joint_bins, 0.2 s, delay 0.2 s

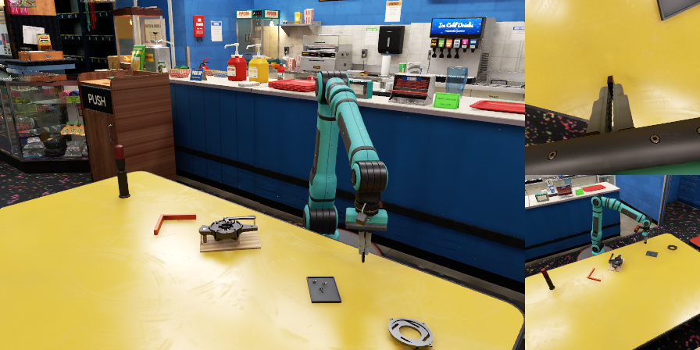R joints -29 5 109 0 66 -167, 601 297 825, 0 1 -100, 27 -96 -1, 5. Base. Camera 1694 491 1424, -85 -41 -33, -43 90 0

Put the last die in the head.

138 121 135 129 125 175 0 128 128 128
